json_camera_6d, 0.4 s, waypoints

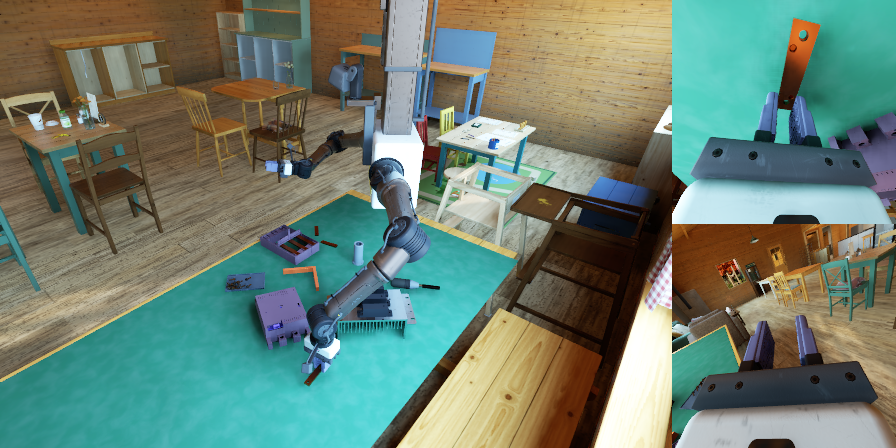R -316 -273 1876, -96 -5 -28, -24 -37 90, 30. L -41 418 1200, -1 85 53, -84 -29 46, 18. Base. Camera 1024, 0 -85 -53
{"right": {"position": [-0.316, -0.273, 1.876], "rotation": [0.143, -0.930, -0.340, -0.244, -0.366, 0.898], "gripper": 0.030}, "left": {"position": [-0.041, 0.418, 1.200], "rotation": [-0.542, 0.439, -0.716, -0.840, -0.288, 0.459], "gripper": 0.018}, "base": [0.000, 0.000, 0.000]}

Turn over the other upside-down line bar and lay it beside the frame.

{"right": {"position": [-0.316, -0.272, 1.875], "rotation": [0.141, -0.930, -0.338, -0.249, -0.364, 0.897], "gripper": 0.030}, "left": {"position": [-0.041, 0.380, 1.177], "rotation": [-0.542, 0.439, -0.716, -0.840, -0.289, 0.459], "gripper": 0.000}, "base": [0.000, 0.000, 0.000]}
